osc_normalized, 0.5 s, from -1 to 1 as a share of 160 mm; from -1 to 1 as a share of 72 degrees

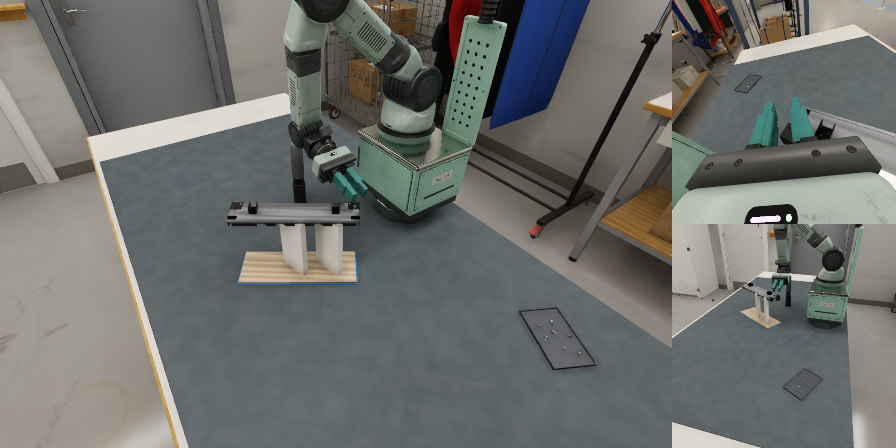R 279 121 990, -4 95 -31, 100 4 -2, 22. Camera 703 676 1482, -42 -64 -65, -84 55 0

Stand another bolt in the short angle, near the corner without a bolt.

[-0.241, 0.205, 0.080, -0.016, -0.117, 0.398, 0.53]
